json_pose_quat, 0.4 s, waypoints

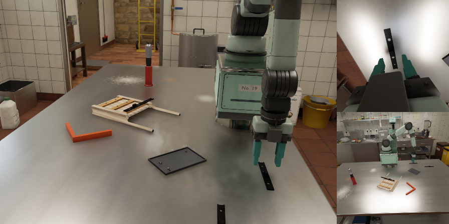R -32 389 43, 0 -1 -100, 100 1 0, 50. Camera 167 1158 469, 9 -93 -36, -99 -11 3
{"arm": {"position": [-0.032, 0.389, 0.043], "rotation": [0.002, 0.704, 0.710, -0.004], "gripper": 0.050}}

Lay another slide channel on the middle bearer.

{"arm": {"position": [-0.033, 0.391, 0.041], "rotation": [0.002, 0.707, 0.707, -0.001], "gripper": 0.024}}
